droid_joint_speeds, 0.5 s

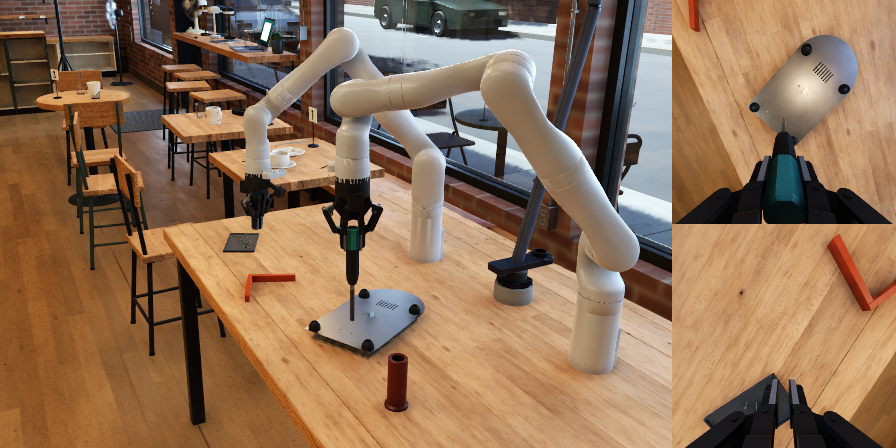R joints -38 38 -7 93 -3 48 156, 501 -571 870, 8 9 -99, 85 52 12, 10. L joints 18 37 -34 69 20 80 59, 492 20 1021, -1 1 -100, -95 32 1, 27. Camera 1146 1254 1576, -42 -84 -35, -90 44 0

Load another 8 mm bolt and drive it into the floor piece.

[0.00, 0.10, 0.19, -0.09, 0.24, -0.36, 0.16, 0.88, 0.00, 0.00, 0.00, 0.00, 0.00, 0.00, 0.00, 0.80]
